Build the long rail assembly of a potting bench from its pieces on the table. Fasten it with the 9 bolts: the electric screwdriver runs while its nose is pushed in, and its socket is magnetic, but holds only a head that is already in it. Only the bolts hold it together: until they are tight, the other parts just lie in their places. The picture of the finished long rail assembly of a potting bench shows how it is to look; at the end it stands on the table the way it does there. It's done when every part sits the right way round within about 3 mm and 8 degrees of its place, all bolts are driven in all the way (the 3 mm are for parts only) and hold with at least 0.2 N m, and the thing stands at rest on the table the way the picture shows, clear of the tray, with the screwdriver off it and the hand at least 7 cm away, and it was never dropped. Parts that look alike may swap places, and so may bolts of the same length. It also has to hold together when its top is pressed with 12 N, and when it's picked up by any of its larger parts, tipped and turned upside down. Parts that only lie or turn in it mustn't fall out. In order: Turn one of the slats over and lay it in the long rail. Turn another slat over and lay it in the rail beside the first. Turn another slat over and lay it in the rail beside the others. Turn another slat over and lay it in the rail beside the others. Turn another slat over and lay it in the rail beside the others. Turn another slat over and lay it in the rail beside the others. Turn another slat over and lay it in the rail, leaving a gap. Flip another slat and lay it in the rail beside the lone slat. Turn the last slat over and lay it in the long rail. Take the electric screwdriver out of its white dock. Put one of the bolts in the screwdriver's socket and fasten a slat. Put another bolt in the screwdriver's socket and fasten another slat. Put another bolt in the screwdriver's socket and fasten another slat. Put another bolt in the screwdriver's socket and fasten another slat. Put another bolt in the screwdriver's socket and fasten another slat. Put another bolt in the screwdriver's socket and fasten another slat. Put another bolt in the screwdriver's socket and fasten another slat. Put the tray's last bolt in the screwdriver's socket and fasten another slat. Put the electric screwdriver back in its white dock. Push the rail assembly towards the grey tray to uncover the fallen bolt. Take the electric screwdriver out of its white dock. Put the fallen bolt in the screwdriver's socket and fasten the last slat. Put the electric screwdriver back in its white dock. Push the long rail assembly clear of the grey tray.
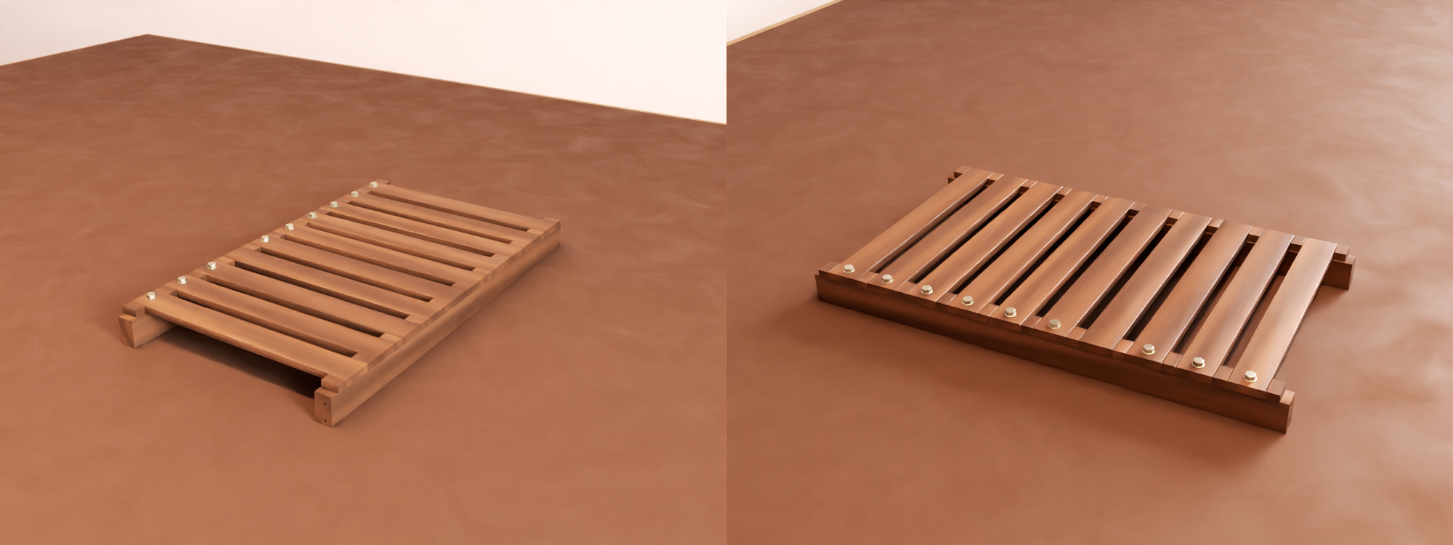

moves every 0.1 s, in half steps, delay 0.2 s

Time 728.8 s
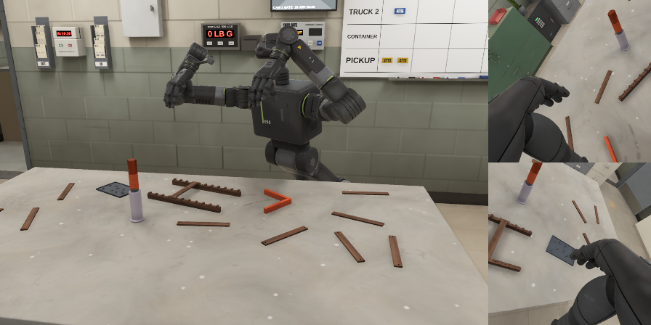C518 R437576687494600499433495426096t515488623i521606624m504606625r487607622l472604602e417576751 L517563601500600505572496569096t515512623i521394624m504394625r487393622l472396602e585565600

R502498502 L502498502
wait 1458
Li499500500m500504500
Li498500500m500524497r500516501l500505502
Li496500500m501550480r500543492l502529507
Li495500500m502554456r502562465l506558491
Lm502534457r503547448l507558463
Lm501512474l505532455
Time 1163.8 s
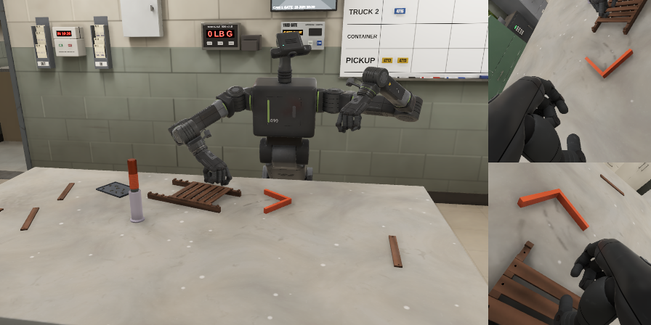C518 R466639610504600495588494454015t517526606i517568607m507544574r490540566l479540559e431608690 L595598614502600503586497550018t517476606i517430607m506456574r490460566l479461559e666582674

R492426549500520500500i500501500 L569560444491512495500
R490426549500520500500 L567558441491510495500
R488428549502520500500t500499500 L568560439491510495500
R490426549502520498500 L565556441489512495500
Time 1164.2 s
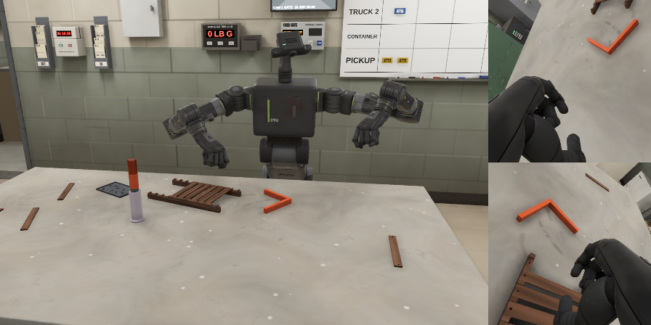C518 R465624620503600493581494442016t517525606i517569607m507544574r490540566l479540559e424604698 L609609602504600497590498543018t517476606i517430607m506456574r490460566l479461559e669586678

R490424551500520498500i500501500 L567556441489512495500
R492424551500520500500 L567556441489512495500
R490426551500520500500 L569558442491512495500
R488430547502520500500 L565560443491510495500e477514469
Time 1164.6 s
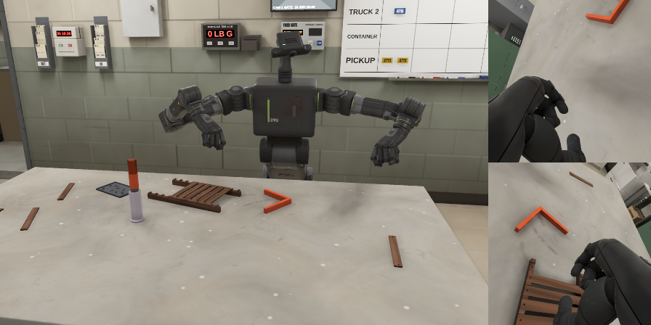C518 R463609631502600493571494430017t517524606i517570607m507544574r490540566l479540559e418598705 L624622589507599490593497536018t517476606i517430607m506456574r490460566l479461559e667590677

R487438541502516500500e486468516 L558554448491510495500
R490454531502512500500 L547538459491508495500
R493468521500508500500 L531522475
L513510491496502498500
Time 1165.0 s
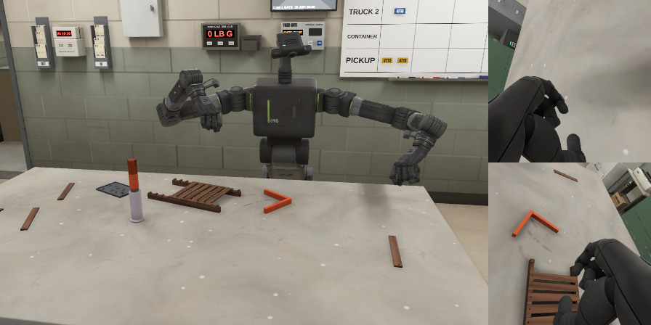C518 R461595641501600494561494421018t517524606i517570607m507544574r490540566l479540559e415591709 L637635576508598483596497529018t517476606i517430607m506456574r490460566l479461559e663593671

hold
hold
hold
R498498502
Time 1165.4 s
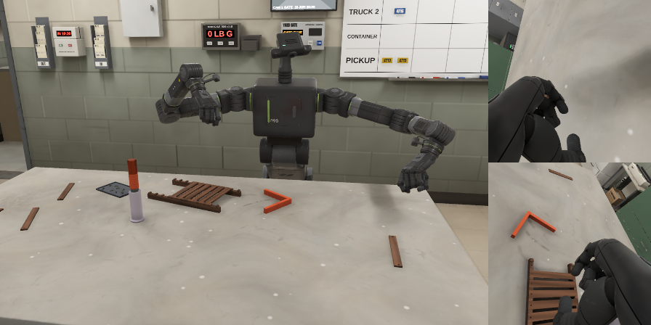C518 R461591644501600494558494419018t517524606i517570607m507544574r490540566l479540559e414589710 L641638572509597480596496526018t517476606i517430607m506456574r490460566l479461559e660594668

B500502498
B499508492
B499518482
B499529470
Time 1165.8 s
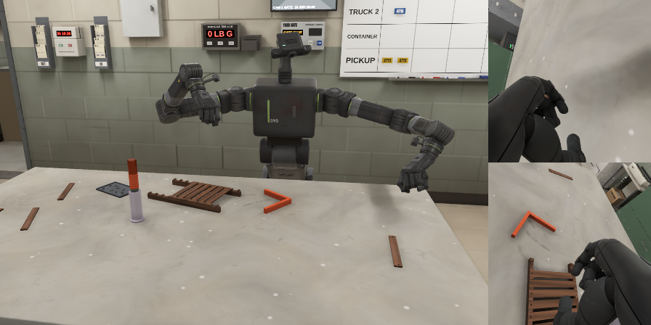C518 R460592644501600494558494419018t517524606i517570607m507544574r490540566l479540559e414589710 L641638572510597480596496526018t517476606i517430607m506456574r490460566l479461559e660594668

B499539459
B498548450
B498554445
B499560439
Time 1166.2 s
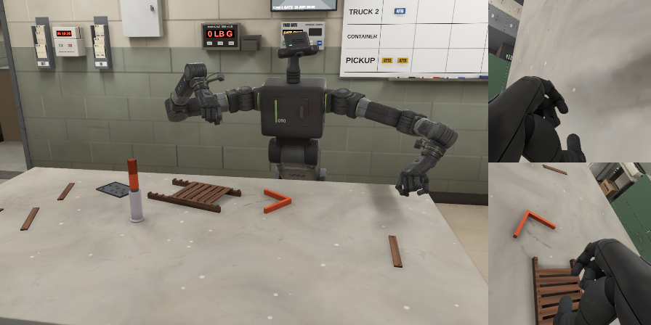C518 R464591651500600494550494413018t517524606i517570607m507544574r490540566l479540559e423589720 L637638562507597479599496516018t517476606i517430607m506456574r490460566l479461559e665594657

B499562436
B499564434
B499564434
B499561437
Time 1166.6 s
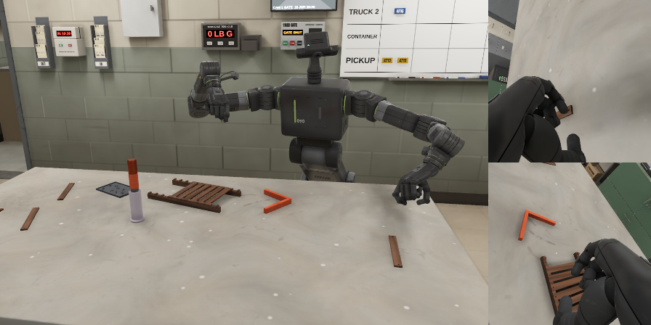C518 R474591664499600494533494406018t517524606i517570607m507544574r490540566l479540559e445589738 L627638543503597478600496498018t517476606i517430607m506456574r490460566l479461559e672594633

B499557441
B499550448
B499543455
B499533465
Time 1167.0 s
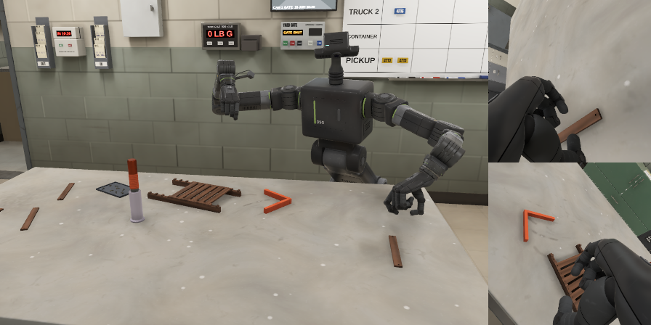C518 R486591673498600494515494401018t517524606i517570607m507544574r490540566l479540559e471589752 L614638527499597478598496480018t517476606i517430607m506456574r490460566l479461559e674594607

B499523476
B499513487
hold
hold
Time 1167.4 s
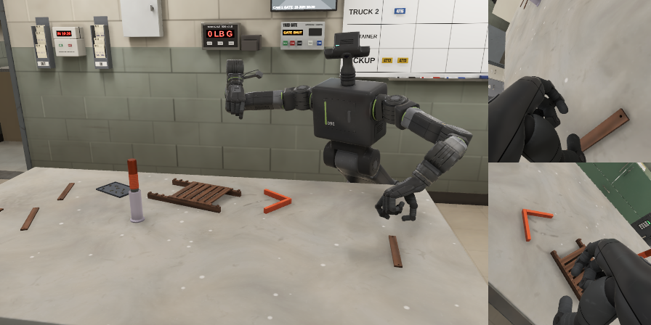C518 R492591678497600494506494400018t517524606i517570607m507544574r490540566l479540559e487589759 L605638520497597478595496470018t517476606i517430607m506456574r490460566l479461559e673594591

hold
hold
hold
hold
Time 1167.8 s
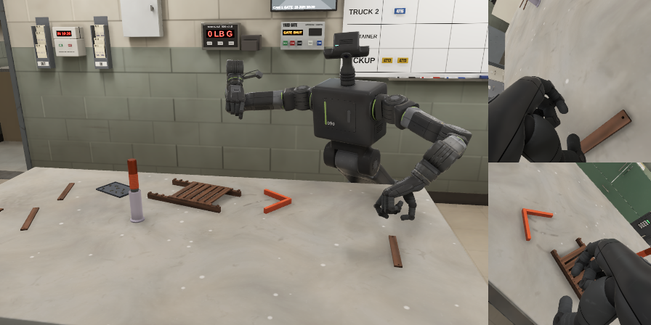C518 R491592678497600494505494400018t517524606i517570607m507544574r490540566l479540559e488589759 L605638520497597478595496470018t517476606i517430607m506456574r490460566l479461559e673594591

hold
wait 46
L502504502
L502518504
L502540504
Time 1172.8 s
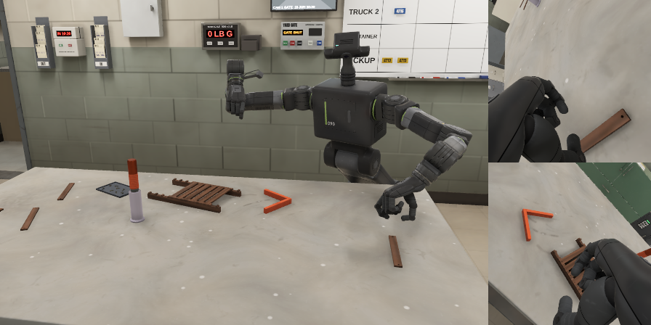C518 R492591678497600494505494400018t517524606i517570607m507544574r490540566l479540559e488589759 L605638520497597478595496470018t517476606i517430607m506456574r490460566l479461559e673594591

L504560504500498500500
L505568507
L505564507
L504548504498500500500
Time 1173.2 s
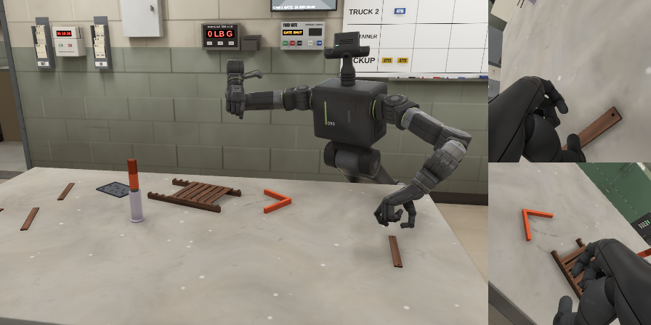C518 R492591678497600494505494400018t517524606i517570607m507544574r490540566l479540559e488589759 L606646520497597478596496471018t517476606i517430607m506456574r490460566l479461559e673597591

L502532504
L502518504
hold
hold
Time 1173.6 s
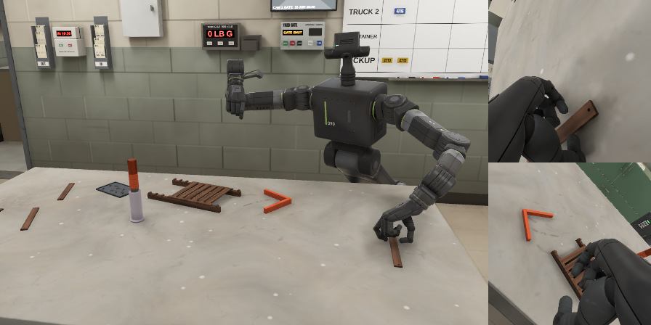C518 R492591678497600494505494400018t517524606i517570607m507544574r490540566l479540559e488589759 L606657521498597477596496471018t517476606i517430607m506456574r490460566l479461559e674602592

Li500500501
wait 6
Li500499501
hold
R502498500 Lt500497500i500503501
R502500498498502496500 L502500500500498498500i500502500r500500499
R504502496495502493500 Lt501495499i501504499m500500497r500500497l500500498
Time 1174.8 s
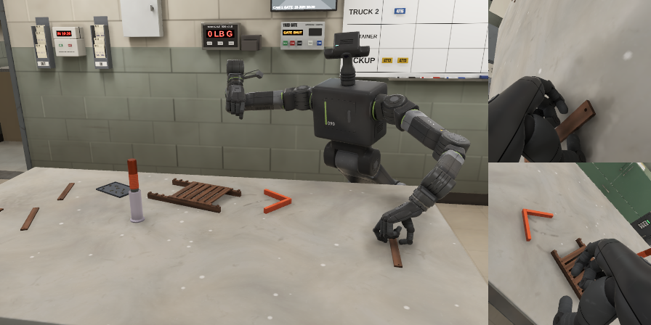C518 R492591678497600494505494400018t517524606i517570607m507544574r490540566l479540559e488589759 L606658521497597477596496471018t517476606i517430607m506456574r490460566l479461559e674602592

R507502491493504489500 L504502500t501494498i501506498l500500497
R510504487492504485500 L504500500t500496499i500504499m500500497r500500497
R510506483490506481500 Lt500495499i500505499m500500497r500500497l501500497
R510508483488506480500 Lm500500497r500500497
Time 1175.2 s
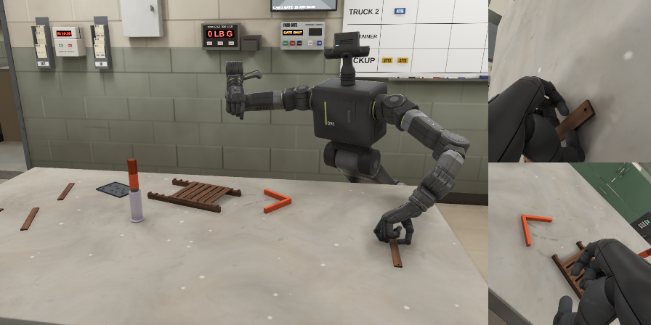C518 R493592676503600491503491400018t517524606i517570607m507544574r490540566l479540559e489590759 L607658521498597477596496472009t518470605i518435606m506456571r490460563l479461557e674602592

R510508483488506480500 Lt500499500i500502500m500500497r500500497l500500498
R512510483488506480500 Lt500497499i500504499m500500497l500500498
R512510483488508479500 Lt501496499i501505499m500500497r500499498l500499498
R512510483488508479500 Lt501495499i501506499m500500497r500499498
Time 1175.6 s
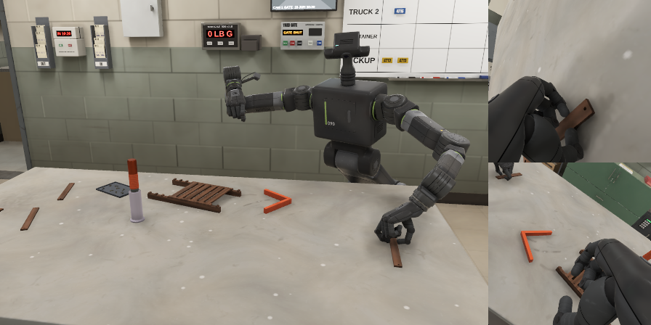C518 R496595672517597483497483401018t517524606i517570607m507544574r490540566l479540559e489593760 L607658521498597477596495472007t517469605i518436606m506456568r490460560l479461554e674602592

R510510483488506480500 L502498500t501494498m500499498l500499499
R512510481488506480500 L502498500i501506498m500499498r500499498l500499499
R512510481488506480500 L502496500t501493498i501507498l500499499
R512510481486506478500 L502494500r500499499
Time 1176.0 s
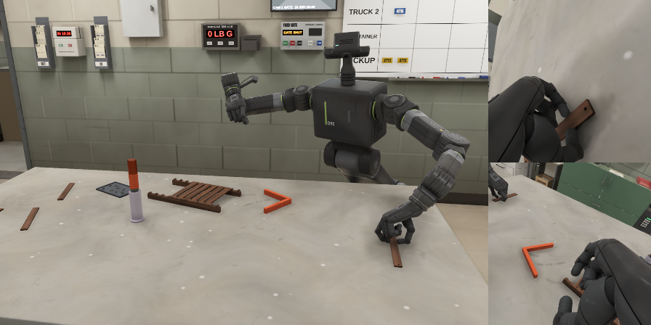C518 R499598668529592474489476404018t517524606i517570607m507544574r490540566l479540559e490597762 L607658521498597477596495472007t518469606i518437607m506456564r490459558l479459552e674602592

R512510481486506478500 L502492502t500493497r500499499l500499499
R512510483488508480500 L500484502500500500500m500500499
R512508483488508480500 L498466504r499499499
R512508485488506480500 L490446513506498503500
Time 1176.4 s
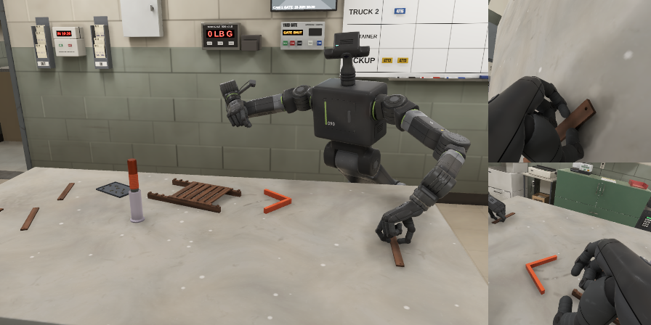C518 R502601663542584465480470407018t517524606i517570607m507544574r490540566l479540559e491602763 L607657521498597478596495472007t518469606i518437608m506455563r490458556l479458551e674602592

R512508485488506480500 L474434531513494506500e506476497
R512510483488506480500 L460434550523490511500
R512510483488506479500 L450446565529488513500
R512510481488506479500 L445460574533486514500i501507496
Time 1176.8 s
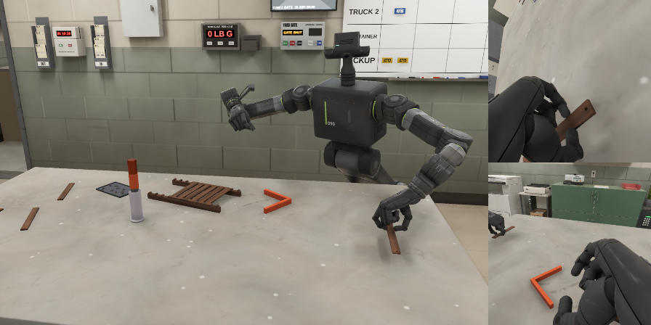C518 R506603658551574456471466410018t517524606i517570607m507544574r490540566l479540559e493606764 L603646525496599484597500475007t518469606i518437608m506455563r490457556l478458551e675599592

R512510481488508480500 L443468578533486514500
R512510483488508480500e508520503 L445470574532486516500e510500503
R514510484488506480500 L445468574532486516500
R514510484488506479500 L445464574532486516500
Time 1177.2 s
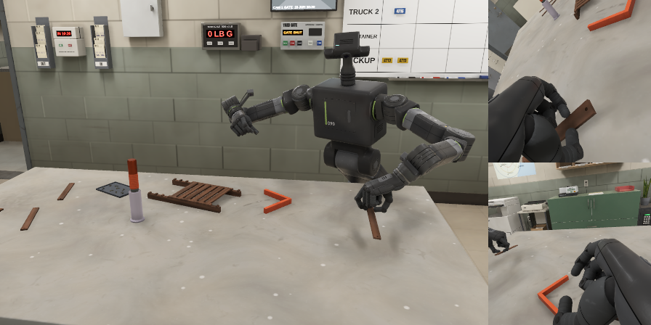C518 R509606654558562448462464415018t517524606i517570607m507544574r490540566l479540559e495611765 L591639541487599505598514486008t518469606i518437608m506455563r490457556l478458551e677598593

R514512484488506479500 L443466578532486516500
R512512483488506480500 L443468576533486514500
R512510481488506480500 L443466576533486514500
R512510479488508480500 L443468576532486516500e502502500
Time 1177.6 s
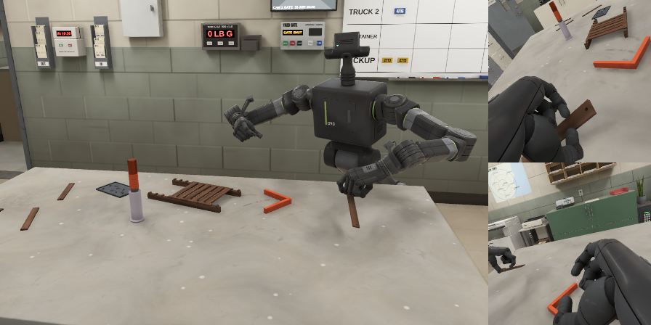C518 R513608649565548441453464420018t517524606i517570607m507544574r490540566l479540559e497616765 L579633558475593526597526501008t518469606i518437607m506455563r490457556l478458551e679598593

R514512480488508480500 L445466576532486516500
R516512482488506480500 L445466574532486516500
R514510484488506479500 L445468574532486516500
R514512482488508479500 L445470576532486516500
